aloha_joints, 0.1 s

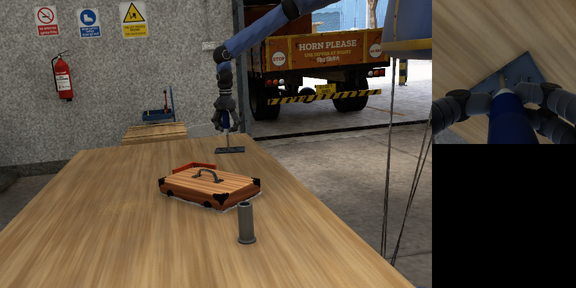R joints 79 51 -108 84 -63 -9 158, 783 -467 867, 4 -5 -100, 83 -56 6, 20, tips 0 -22 157, 15 20 160, -15 21 160. Torso joints 904. Base. Camera 542 1303 1222, 16 -96 -23, -99 -15 -8
[1.382, 0.884, -1.888, 1.475, -1.095, -0.149, 2.753, 0.13, 0.000, -0.022, 0.157, 0.015, 0.020, 0.160, -0.015, 0.021, 0.160, 0.904, 0.000, 0.000, 0.000]

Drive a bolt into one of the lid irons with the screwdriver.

[1.379, 0.890, -1.887, 1.474, -1.090, -0.149, 2.746, 0.04, 0.000, -0.008, 0.149, 0.015, 0.008, 0.154, -0.015, 0.008, 0.153, 0.904, 0.000, 0.000, 0.000]
